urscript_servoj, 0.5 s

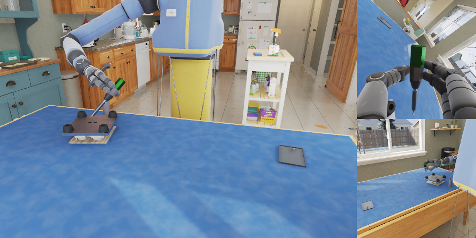R joints 42 54 -61 107 -16 6 103, 819 -92 238, 48 84 -24, 69 -19 70, 25, tips 0 -24 176, 15 24 178, -15 23 177. Torso joints 777. Base. Camera 1710 476 522, -88 -28 -38, -30 95 0
servoj([0.7402, 0.9464, -1.0618, 1.8757, -0.2751, 0.1079, 1.7902])
rq_move(213)
set_thumb([0.000, -0.024, 0.176])
set_index([0.015, 0.024, 0.178])
set_middle([-0.015, 0.023, 0.177])
set_torso([0.777])
set_base([0.000, 0.000, 0.0000])

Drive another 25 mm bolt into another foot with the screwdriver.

servoj([0.5654, 0.9538, -0.9348, 1.9086, -0.0878, 0.0775, 2.2199])
rq_move(237)
set_thumb([0.000, 0.005, 0.163])
set_index([0.015, 0.000, 0.169])
set_middle([-0.015, 0.001, 0.169])
set_torso([0.779])
set_base([0.000, 0.000, 0.0002])
